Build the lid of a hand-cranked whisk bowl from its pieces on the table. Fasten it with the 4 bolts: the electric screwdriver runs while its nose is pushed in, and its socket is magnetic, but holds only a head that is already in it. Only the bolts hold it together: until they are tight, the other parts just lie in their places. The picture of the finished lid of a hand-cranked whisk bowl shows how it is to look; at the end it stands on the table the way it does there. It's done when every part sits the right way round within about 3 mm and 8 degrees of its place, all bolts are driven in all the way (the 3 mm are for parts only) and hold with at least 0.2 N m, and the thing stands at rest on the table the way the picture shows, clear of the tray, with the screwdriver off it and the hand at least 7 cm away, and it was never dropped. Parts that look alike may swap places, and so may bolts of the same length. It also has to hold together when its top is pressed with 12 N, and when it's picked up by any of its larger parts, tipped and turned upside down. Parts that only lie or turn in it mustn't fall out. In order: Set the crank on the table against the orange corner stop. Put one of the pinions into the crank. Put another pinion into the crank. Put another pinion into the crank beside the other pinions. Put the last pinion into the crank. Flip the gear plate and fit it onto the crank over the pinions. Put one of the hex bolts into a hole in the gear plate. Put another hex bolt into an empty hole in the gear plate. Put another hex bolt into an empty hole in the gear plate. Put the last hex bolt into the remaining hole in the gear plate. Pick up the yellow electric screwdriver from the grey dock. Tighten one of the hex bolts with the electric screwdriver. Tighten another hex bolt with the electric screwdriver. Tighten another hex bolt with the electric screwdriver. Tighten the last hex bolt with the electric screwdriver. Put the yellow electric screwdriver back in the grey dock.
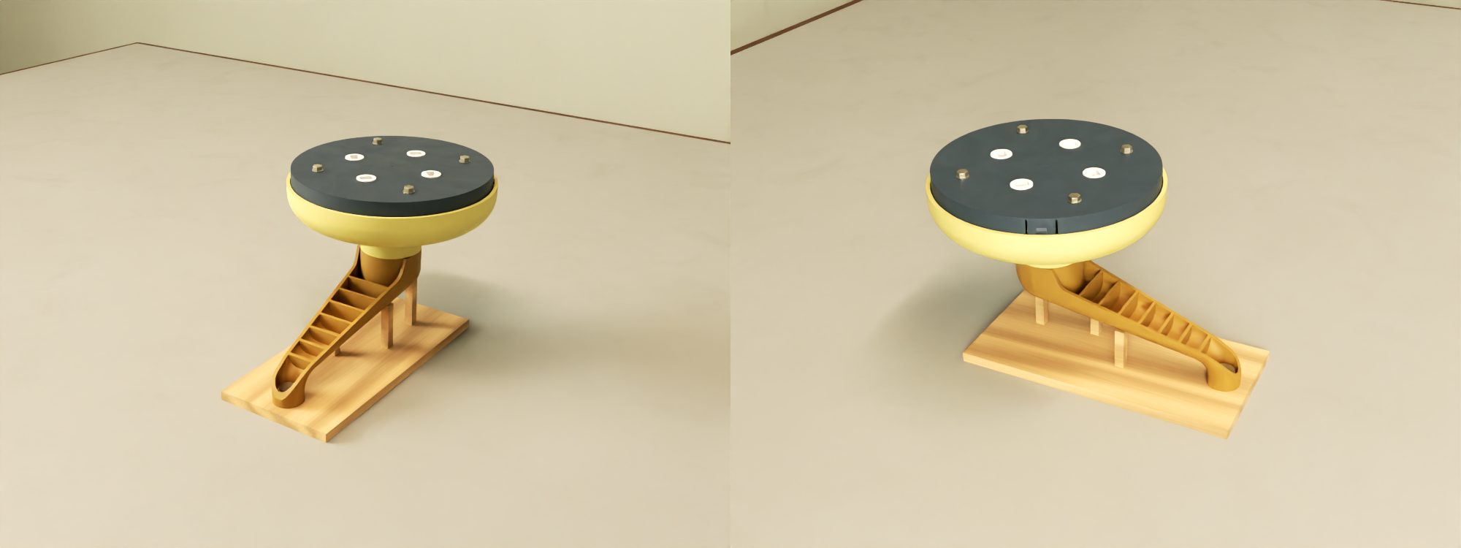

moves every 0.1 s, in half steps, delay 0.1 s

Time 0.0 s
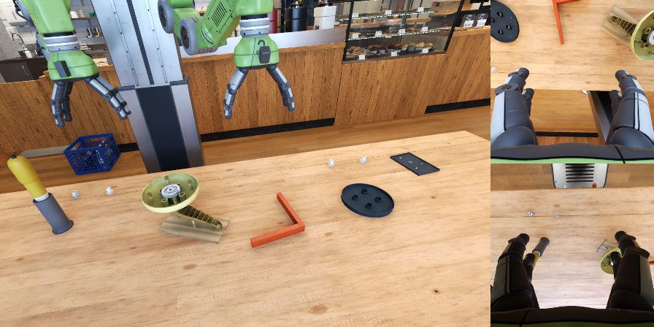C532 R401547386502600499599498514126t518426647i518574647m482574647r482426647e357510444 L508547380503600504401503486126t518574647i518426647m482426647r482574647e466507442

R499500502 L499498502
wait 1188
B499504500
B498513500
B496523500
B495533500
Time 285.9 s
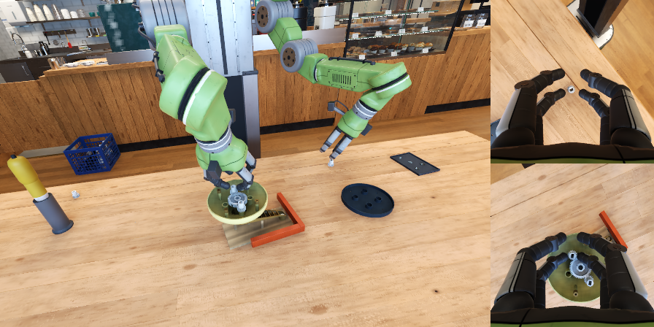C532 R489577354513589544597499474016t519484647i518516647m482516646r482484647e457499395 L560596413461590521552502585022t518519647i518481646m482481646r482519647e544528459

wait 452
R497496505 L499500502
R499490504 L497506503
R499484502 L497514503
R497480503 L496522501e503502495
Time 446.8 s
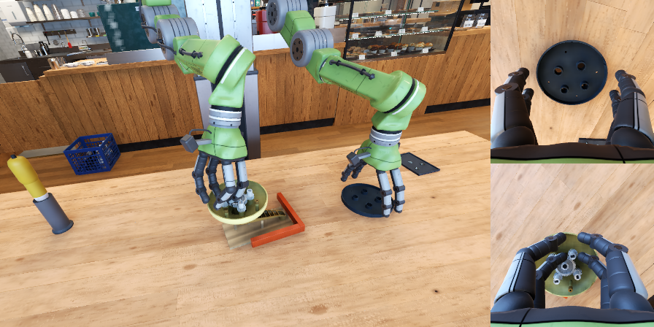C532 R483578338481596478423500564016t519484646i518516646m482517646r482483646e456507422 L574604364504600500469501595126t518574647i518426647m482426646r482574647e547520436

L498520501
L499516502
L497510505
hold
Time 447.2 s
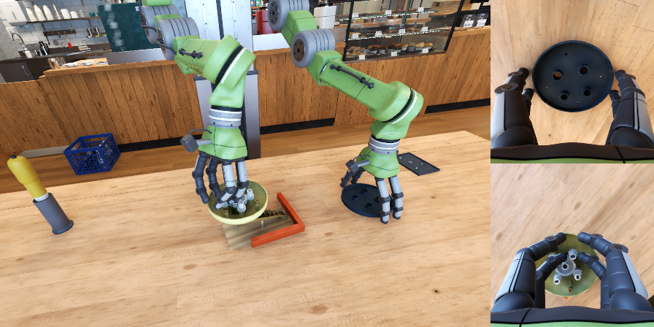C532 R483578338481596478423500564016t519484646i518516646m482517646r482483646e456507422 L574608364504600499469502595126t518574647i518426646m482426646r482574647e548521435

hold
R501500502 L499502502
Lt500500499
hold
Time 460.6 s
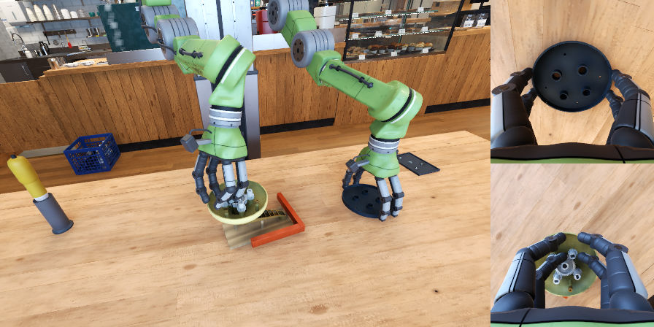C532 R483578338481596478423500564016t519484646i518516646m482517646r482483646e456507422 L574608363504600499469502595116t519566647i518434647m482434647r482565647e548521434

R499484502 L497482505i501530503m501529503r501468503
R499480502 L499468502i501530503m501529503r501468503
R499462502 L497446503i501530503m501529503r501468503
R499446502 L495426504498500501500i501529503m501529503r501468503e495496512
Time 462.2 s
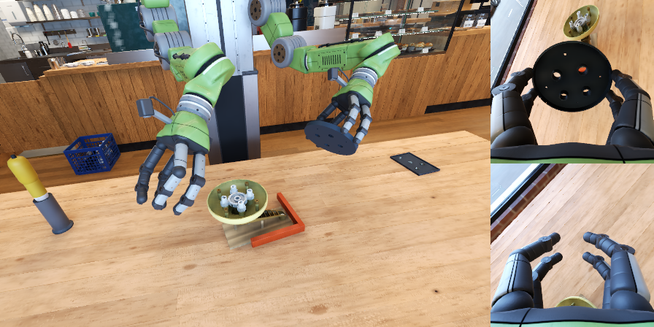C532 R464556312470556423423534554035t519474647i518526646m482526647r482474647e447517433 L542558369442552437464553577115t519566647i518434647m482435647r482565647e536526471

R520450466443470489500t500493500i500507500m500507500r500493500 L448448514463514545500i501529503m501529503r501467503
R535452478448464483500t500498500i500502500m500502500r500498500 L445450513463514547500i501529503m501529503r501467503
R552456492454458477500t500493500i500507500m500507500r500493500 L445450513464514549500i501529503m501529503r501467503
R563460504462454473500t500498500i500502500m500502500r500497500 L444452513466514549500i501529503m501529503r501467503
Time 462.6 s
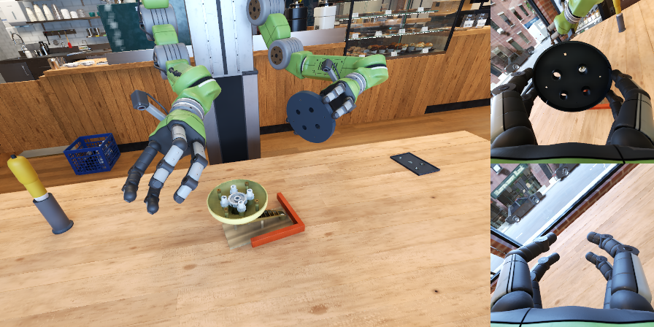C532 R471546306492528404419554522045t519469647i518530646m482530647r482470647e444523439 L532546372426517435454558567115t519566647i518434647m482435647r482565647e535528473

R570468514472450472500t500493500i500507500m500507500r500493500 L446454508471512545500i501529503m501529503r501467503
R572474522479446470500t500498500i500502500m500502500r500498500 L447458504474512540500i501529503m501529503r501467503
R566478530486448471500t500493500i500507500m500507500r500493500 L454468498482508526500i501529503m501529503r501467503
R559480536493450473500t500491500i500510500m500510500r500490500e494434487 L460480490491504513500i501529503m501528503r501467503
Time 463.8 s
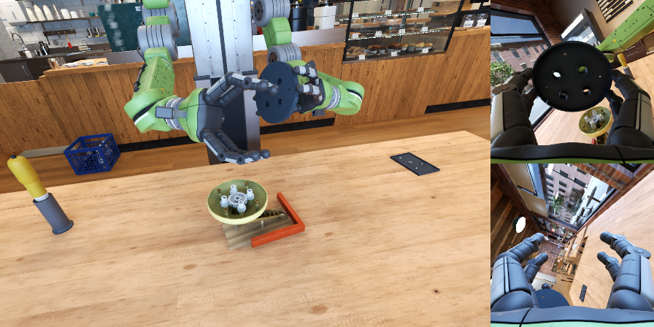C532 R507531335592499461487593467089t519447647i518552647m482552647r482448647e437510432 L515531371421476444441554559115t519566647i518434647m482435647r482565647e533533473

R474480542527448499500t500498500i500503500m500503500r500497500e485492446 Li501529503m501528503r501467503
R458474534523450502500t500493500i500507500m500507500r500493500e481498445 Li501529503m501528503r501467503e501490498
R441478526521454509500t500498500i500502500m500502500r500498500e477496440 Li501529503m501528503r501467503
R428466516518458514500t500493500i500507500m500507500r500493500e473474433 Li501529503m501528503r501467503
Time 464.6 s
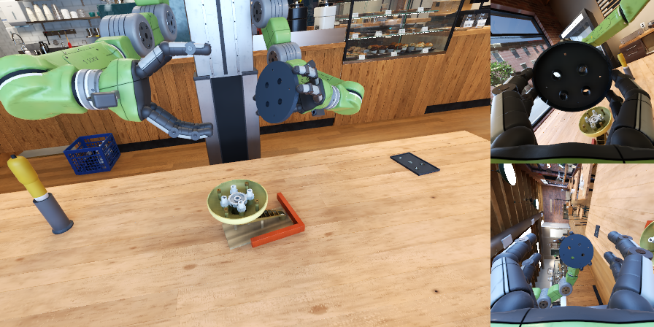C532 R482522344597517516485598487112t519436647i518564647m482564647r482436647e428504411 L515532371421476444441554560115t519566647i518434647m482435647r482565647e533531473

R436472484501490518500t500498500i500502500m500502500r500498500 Li501529503m501528503r501467503e501494498
R458480489499494513500t500493500i500507500m500507500r500493500e482476472 Li501529503m501528503r501467503
R481488499498496507500t500494500i500506500m500506500r500494500 Li501529503m501528503r501467503e503492495
R505502509501496502500 Li501529503m501528503r501467503
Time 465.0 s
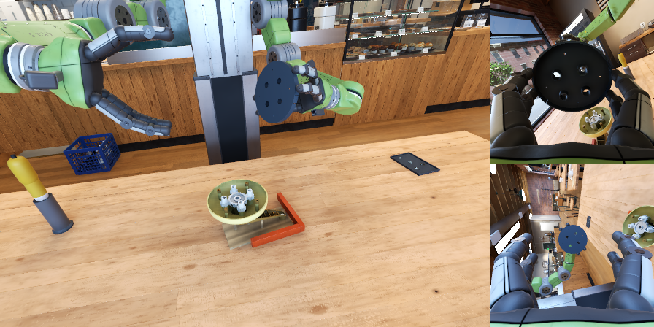C532 R469518341594527522475596486126t519429647i518571647m482571647r482429647e422495403 L515532371421476443441554560115t519566647i518434647m482435647r482565647e533532473

R525500516498492501500 Li501529503m501528503r501467503
R540512526500488500500 Li501529503m501528503r501467503
R555514535500482500500e529512500 Li501529503m501528503r501467503
R568520544500478500500 Li501529503m501528503r501467503
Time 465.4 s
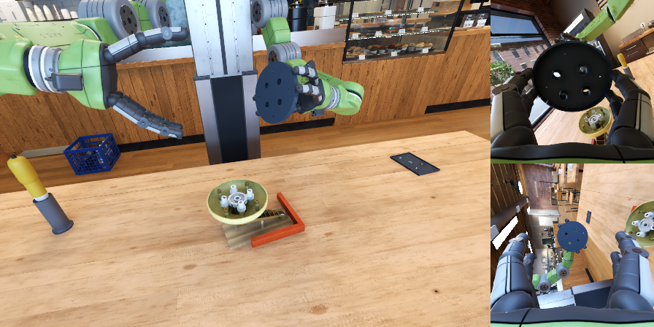C532 R475520345592528529476596485126t519426647i518574647m482574647r482426647e424495403 L515532371421476444441554560115t519566647i518434647m482435647r482565647e533531473

R575522548500476500500 Li501529503m501528503r501467503
R576522552500476500500 Li501529503m501528503r501467503
R576524552500476500500 Li501529503m501528503r501467503
R576522550500478500500 Li501529503m501528503r501467503
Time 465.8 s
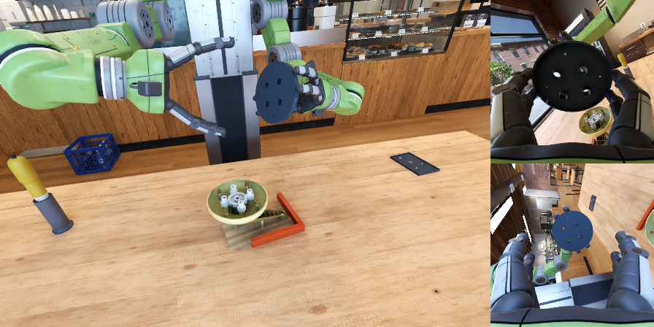C532 R491525356585528545479596481126t519426647i518574647m482574647r482426647e433498403 L515532371421476444441554560115t519566647i518434647m482435647r482565647e533532473

R566520544500482500500 Li501529503m501528503r501467503
R552516538500490500500 Li501529503m501528503r501467503
R536510527500496500500e518522514 Li501529503m501528503r501467503
R522506519 Li501529503m501528503r501467503e501494498
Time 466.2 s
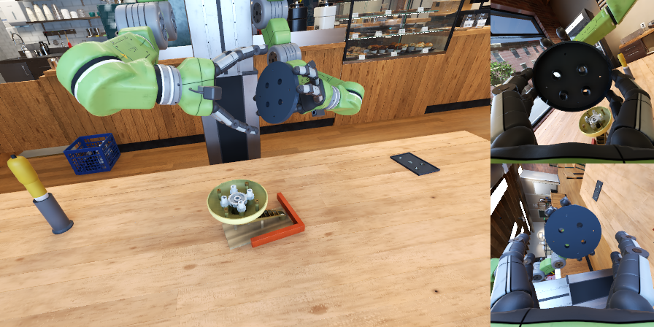C532 R505530366579528554481596479126t519426647i518574647m482574647r482426647e442501406 L515532371421476444441554559115t519566647i518434647m482435647r482565647e533532473

R511502511 Li501529503m501528503r501467503
Li501529503m501528503r501467503
Li501529503m501528503r501467503
Li501529503m501528503r501467503
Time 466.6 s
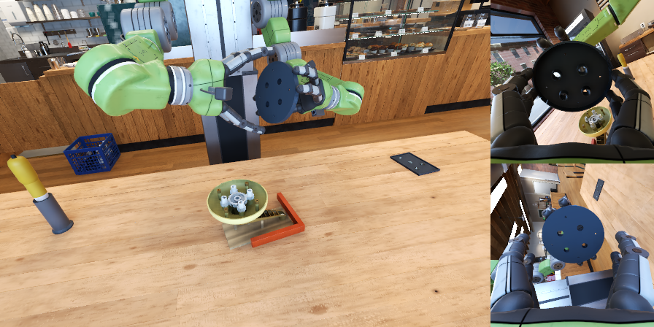C532 R507530367579528554481596479126t519426647i518574647m482574647r482426647e442501407 L515532371421476444441554560115t519566647i518434647m482435647r482565647e533531473

Li501529503m501528503r501467503
L499498502i501529503m501528503r501467503
Li501529503m501528503r501467503
Li501529503m501528503r501467503
Li502529503m502528503r502467503
Li502529503m502528503r502467503
Li502529503m502528503r502467503
Li502529503m502528503r502467503
Li502529503m502528503r502467503
Li502529503m502528503r502467503
Li502529503m502528503r502467503
Li502529503m502528503r502467503
Li502529503m502528503r502467503
Li502529503m502528503r502467503
Li502529503m502528503r502467503
Li502529503m502528503r502467503
Li502529503m502528503r502467503
Li502529503m502528503r502467503
Li502529503m502528503r502467503
Li502529503m502528503r502467503
Li502529503m502528503r502467503
Li502529503m502528503r502467503
Li502529503m502528503r502466503
Li502529503m502528503r502466503
Li502529503m502528503r502466503
Li502529503m502528503r502467503
Li502529503m502528503r502467503
Lt499485503i502529503m502528503r502466503
Li502529503m502528503r502466503
Li502529503m502528503r502466503
Li502529503m502528503r502466503
Li502529503m502528503r502466503
Li502529503m502528503r502466503
Li502529503m502528503r502466503
Li502529503m502528503r502466503
Li502529503m502528503r502466503
Li502529503m502528503r502466503
Li502529503m502528503r502466503
Li502529503m502528503r502466503
Li502529503m502528503r502466503
Li502529503m502528503r502466503
Li502529503m502528503r502466503
Li502529503m502528503r502466503
Li502529503m502528503r502466503
Li502529503m502528503r502466503
Li502529503m502528503r502466503
Li502529503m502528503r502466503
Li502529503m502528503r502466503
Lt499485502i502529503m502528503r502466503
Li502529503m502528503r502466503
Li502529503m502528503r502466503
Li502529503m502528503r502466503
Li502529503m502528503r502466502
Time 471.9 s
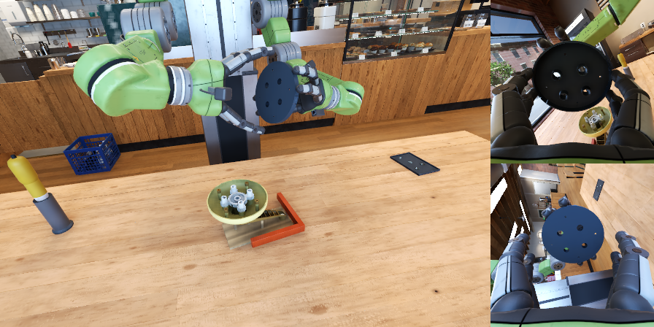C532 R507530367579528554481596479126t519426647i518574647m482574647r482426647e442502407 L515531371421476444441554560115t518566647i518434647m482434647r482565648e533531473

Li502529503m502528503r502466502
Li502529503m502528503r502466503
Li502529503m502528503r502466503
Li502529503m502528503r502466503
Li502529503m502528503r502466503
Li502529503m502528503r502466502
Li502529503m502528503r502466502
Li502529503m502528503r502466503
Li502529503m502528503r502466503
Li502529503m502528503r502466503
Li502529503m502528503r502466503
Li502529503m502528503r502466502
Li502529503m502528503r502466502
Li502529503m502528503r502466503
Li502529503m502528503r502466503
Li502529503m502528503r502466503
Li502529503m502528503r502466503
Li502529503m502528503r502466503
Li502529503m502528503r502466502
Li502529503m502528503r502466502
Li502529503m502528503r502466503
Li502529503m502528503r502466503
Li502529503m502528503r502466503
Li502529503m502528503r502466503
Li502529503m502528503r502466503
Li502529503m502528503r502466502
Li502529503m502528503r502466502
Li502529503m502528503r502466503
Li502529503m502528503r502466503
Li502529503m502528503r502466503
Li502529503m502528503r502466503
Li502529503m502528503r502466503
Li502529503m502528503r502466503
Li502529503m502528503r502466502
Li502529503m502528503r502466502
Li502530503m502528503r502466503
Li502530503m502528503r502466503
Li502530503m502528503r502466503
Li502529503m502528503r502466503
Li501529503m502528503r502466503
Li501530503m501528503r502466502
Li501530503m501528503r502466502
R501500504 Li501530503m501528503r501466503
R504500507 Li501530503m501528503r501466503
R511502511498500501500 Li501530503m501528503r501466503
R519506518e508518512 Li501530503m501528503r501466503
R525508522 Li501530503m501528503r501466503
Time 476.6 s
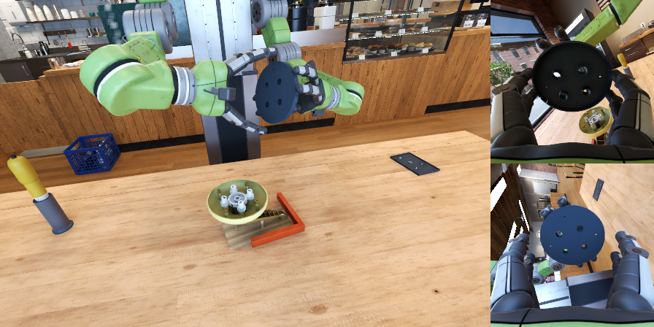C532 R509531368579528554481596478126t519426647i518574647m482574647r482426647e443502408 L515531371421476444441554560115t518566647i518434647m482435647r482565648e533531473

R522508521 Li501530503m501528503r501466503
R519504518 Li501530503m501528503r501466503
R514504515500500500500 Li501530503m501528503r501466503
R509504510 Li501530503m501528503r501466503
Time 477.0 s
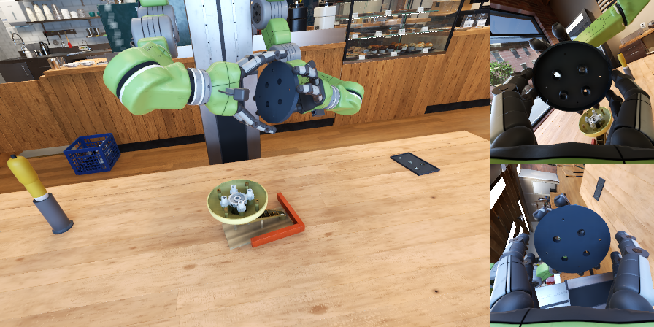C532 R514533372579529554481596478126t519426647i518574647m482574647r482426647e445506412 L515531371421476444441554560115t518566647i518434647m482435647r482565648e533532473

Lt499486502i501530503m501528503r501466503
Li501530503m501528503r501466503
Li501530503m501528503r501466502
Li501529503m501528503r501466502
Li501529503m501528503r501466503
Li501529503m501528503r501466503
Li501529503m501528503r501466503
Li501530503m501528503r501466502
Li501529503m501528503r501466502
Li501529503m501528503r501466503
Li501529503m501528503r501466503
Li501530503m501528503r501466503
Li501530503m501528503r501466502
Li501529503m501528503r501466502
Li501529503m501528503r501466503
Li501530503m501528503r501466503
Li501530503m501528503r501466503
Li501530503m501528503r501466502
Li501529503m501528503r501466502
Li501529503m501528503r501466503
Li501530503m501528503r501466503
Li501530503m501528503r501466503
Rt500501500i500499500m500499500r500501500 Li501530503m501528503r501466502
Rt500503500i500496501m500496501r500504501 Li501529503m501528503r501466502
Rt500510503i500486504m500486504r500514504 Li501529503m501528503r501466503
Rt500516504i500475505m500475505r500525505 Li501530503m501528503r501466503
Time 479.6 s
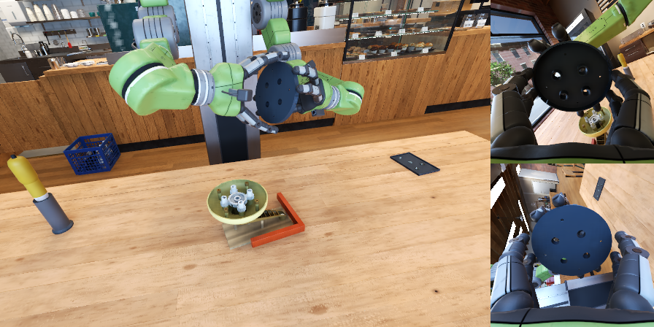C532 R514533373579528554481596478126t519427647i518573647m482573647r482427647e445507412 L515532371421476444441554560115t518566647i518434647m482435647r482565647e533532473

Rt500525504i500462504m500462504r500538504 Li501530503m501528503r501466503
Rt500526503i500460502m500459502r500542502 Li501530503m501528503r501466502
Li501530503m501528503r501466502
Li501530503m501528503r501466503
Li501530503m501528503r501466503
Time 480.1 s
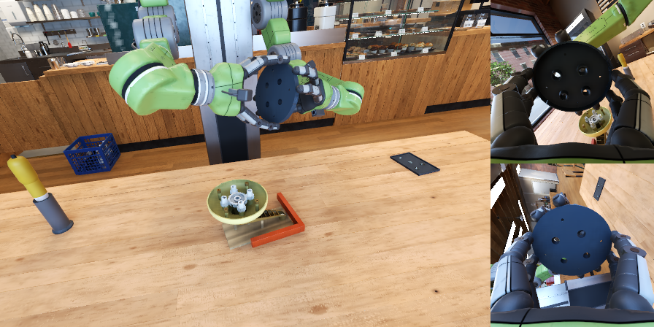C532 R514533373579528554481596478114t519434649i518565649m482565649r482435649e445507412 L515532371421476443441554560117t519567647i518434647m482434647r482566647e533532473

Li501530503m501528503r501466503
Li501530503m501528503r501466502
Li501530503m501528503r501466502
Li501530503m501528503r501466503
Li501530503m501528503r501466503
Li501530503m501528503r501466503
Li501530503m501528503r501466502
Li501530503m501528503r501466502
Rm501460502r501540502 Li501530503m501528503r501466503
Rt498524503m501460502r501540502 Li501530503m501528503r501466503
Ri501460502m501460502r501540502 Li501530503m501528503r501466503
Ri501461502m501460502r501540502 Li501530503m501528503r501466502
Ri501461502m501460502r501540502 Lt500488502i501525503m501524503r501471503
Ri501461502m501460502r501540502 Lt500495501i500510502m500510502r500488502
Ri501461502m501460502r501540502 Lt500501500i500499500m500499500r500501500
Ri501461502m501460502r501540502 Li500499500m500499500
Ri501461502m501460502r501540502 Lt500501500i500498500m500498500r500501500
Ri501461502m501460502r501540502 Lt500502500i500498500m500498500r500501500
Ri501461502m501460502r501540502 Lt500505500i500496501m500496501r500504501
Ri501461502m501460502r501540502 Lt500506500i500495500m500495500r500505500
Ri501461502m501460502r501540502 Lt500504500r500504500
Ri501461502m501460502r501540502
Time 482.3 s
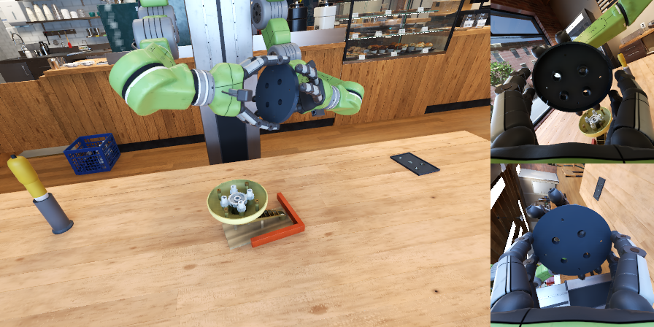C532 R514533373579528554481596478114t519434649i518565649m482565649r482435649e445507412 L515531371421476444441554560126t518574647i518427647m482427647r482574647e533532473

Ri501461502m501460502r501540502 Li500499500
Ri501461502m501460502r501540502
Ri501461502m501460502r501540502 Lm500499500
Ri501461502m501460502r501540502
Ri501461502m501460502r501540502
Ri501461502m501460502r501540502
Ri501461502m501459502r501540502
Ri501461502m501459502r501540502
Ri501461502m501460502r501540502
Ri501461502m501460502r501540502
Ri501461502m501459502r501540502
Ri501461502m501459502r501540502
Ri501461502m501459502r501540502
Ri501461502m501459502r501540502
Ri501461502m501459502r501540502
Ri501461502m501459502r501540502
Ri501461502m501459502r501540502
Ri501461502m501459502r501540502
Ri501461502m501459502r501540502
Ri501461502m501459502r501540502
Ri501461502m501459502r501540502
Ri501461502m501459502r501540502
Ri502461502m502459502r502540502
Ri502461502m502459502r502540502
Ri502461502m502459502r502540502
Ri502461502m502459502r502540502
Ri502461502m502459502r502541502
Ri502461502m502459502r502541502
Ri502461502m502459502r502541502
Ri502461502m502459502r502540502
Ri502461502m502459502r502540502
Ri502461502m502459502r502541502
Ri502461502m502459502r502541502
Ri502461502m502459502r502541502
Ri502461502m502459502r502541502
Ri502461502m502459502r502541502
Ri502461502m502459502r502541502
Ri502461502m502459502r502541502
Ri502461502m502459502r502541502
Ri502461502m502459502r502541502
Ri502461502m502459502r502541502
Ri502461502m502459502r502541502
Ri502461502m502459502r502541502
Ri502461502m502459502r502541502
Ri502461502m502459502r502541502
Ri502461502m502459502r502541502
Ri502461502m502459502r502541502
Ri502461502m502459502r502541502
Ri502461502m502459502r502541502
Ri502461502m502459502r502541502
Ri502461502m502459502r502541502
Ri502461502m502459502r502541502
Ri502461502m502459502r502541502
Ri502461502m502459502r502541502
Ri502461502m502459502r502541502
Ri502461502m502459502r502541502
Ri502461502m502459502r502541502
Ri502461502m502459502r502541502
Rt498523503i502461502m502459502r502541502
Ri502461502m502459502r502541502
Ri502461502m502459502r502541502
Ri502461502m502459502r502541502
Ri502461502m502459502r502541502
Ri502461502m502459502r502541502
Ri502461502m502459502r502541502
Ri502461502m502459502r502541502
Ri502461502m502459502r502541502
Ri502461502m502459502r502541502
Ri502461502m502459502r502541502 L501500504
R496496499i502461502m502459502r502541502 L509502510
R493496498i502461502m502459502r502541502 L523506515501500498500
R491496496i502461502m502459502r502541502 L538508519505498495500
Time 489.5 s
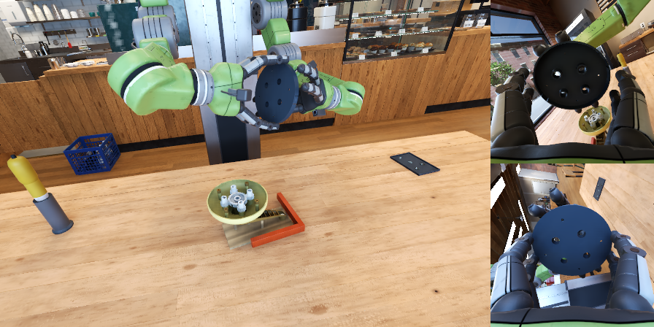C532 R514533372579528554481596478114t518434649i518565649m482565649r482435649e445506411 L517532373421476443441554560126t518574647i518426647m482426647r482574647e533532473

R489496497499500502500i502461502m502459502r502541502 L549508514509494487500
R488498495497500503500i502461502m502459502r502541502 L559504496518490476500
R485504492491500506500i502461502m502459502r502541502 L567500480526486466500
R481512484481500515500i502461502m502459502r502541502 L572498474531482461500
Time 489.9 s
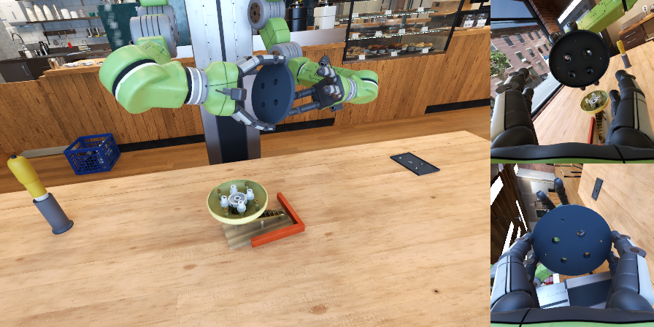C532 R511533370578532553478594475114t518434649i518565649m482565649r482435649e444505411 L530535371423497436446556563126t518574647i518426647m482426647r482574647e535530472

R478518479473500524500i502461502m502459502r502541502 L572498474535482459500
R474526474465500532500i502461502m502459502r502541502 L573496480537482461500
R473532470461500540500i502461502m502459502r502541502 L575496486537480461500
R473536470460500542500i502461502m502459502r502541502 L573496493539480460500
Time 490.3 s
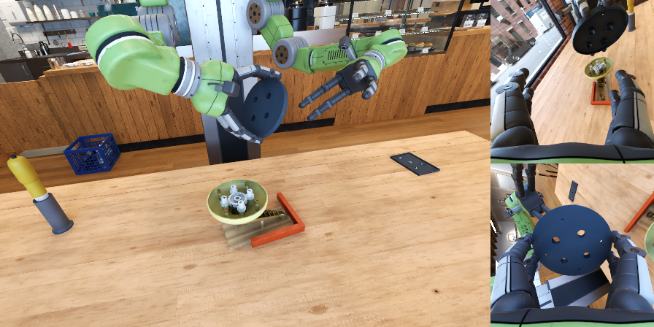C532 R506541364568561542458578454114t518434649i518565649m482565649r482435649e444505411 L547537365437536431453553571126t518574647i518426647m482426647r482574647e539526467

R471536471460498544500i502461502m502459502r502541502 L570498498539482462500
R471536469461496546500i502461502m502459502r502541502 L569498504542482464500
R473536468463494547500i502461502m502459502r502541502 L569498510543482468500
R473538468468494548500i502461502m502459502r502541502e531518500 L565498519543482469500
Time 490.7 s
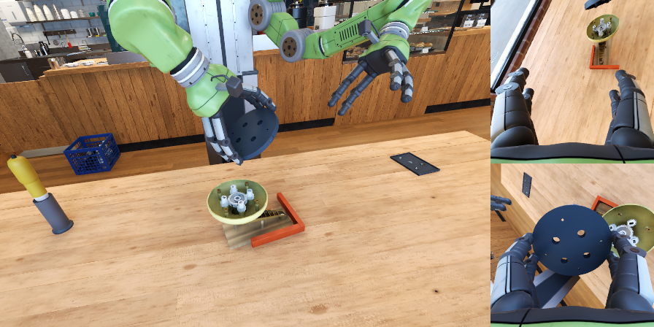C532 R499551356541588522439545435114t518434649i518565649m482565649r482435649e448507413 L563540366460570440455542579126t518574647i518426647m482426647r482574647e545519461

R475540469470492550500i502461502m502459502r502541502 L563498524545482469500
R476542471474492549500i502461502m502459502r502541502 L557498528548482470500
R479542475477494544500i502461502m502459502r502541502 L554498531548482472500
R483546484482496532500i502461502m502459502r502541502 L550500538549482474500
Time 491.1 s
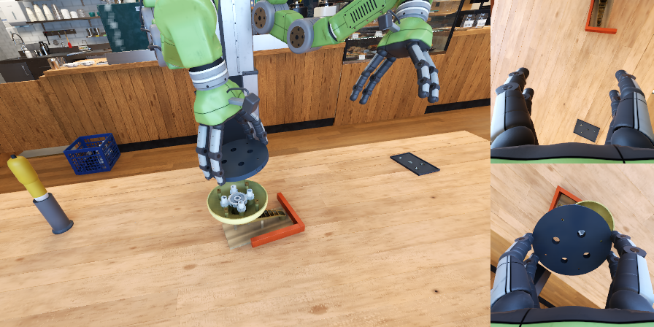C532 R492561348507600505433509426114t518434649i518565649m482565649r482435649e455511413 L579542372484592465450523584126t518574647i518426647m482426647r482574647e549511454

R490546492487496520500i502461502m502459502r502541502 L544500540547484475500
R495546497494498510500i502461502m502459502r502541502 L537502536542486478500
R496544501i502461502m502459502r502541502 L527502530535488484500
R499532502i502461502m502459502r502541502 L516502521524492489500e504468482
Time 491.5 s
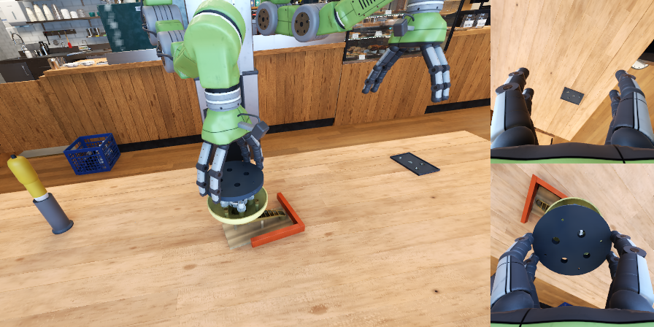C532 R490570346497600500434499425114t518434649i518565649m482565649r482435649e457514414 L588543380500600491444508582126t518574647i518426647m482426647r482574647e550505449

R499518502i502461502m502459502r502541502e501508502 L508500512515496494500
R499506502i502461502m502459502r502541502 L502500508
Ri502461502m502459502r502541502
Ri502461502m502459502r502541502 L499496502499500498500
